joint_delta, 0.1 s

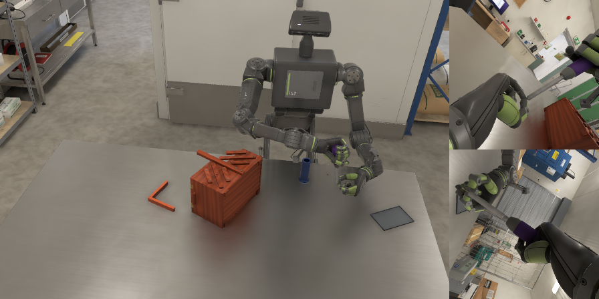R joints 71 11 -58 65 -60 43 42, 622 134 1054, 71 68 -20, -69 73 4, 0, tips 35 62 104, 20 35 71, 6 34 70, -9 31 66, -21 38 55. L joints 15 14 0 90 85 -48 23, 558 121 891, 13 -99 -6, -99 -13 3, 0, tips 18 -40 105, 19 -53 107, 7 -45 63, -10 -43 56, -22 -42 51. Torso joints 367. Base. Camera 1958 -255 2090, -80 -4 -60, -7 100 1

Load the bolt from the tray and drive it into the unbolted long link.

R495500501503499495496500t499502499i501511484m500508487r499511486l501500500 L502502498507495501510500t502489493i502509495m500500501r500500500l500500500 B500500500
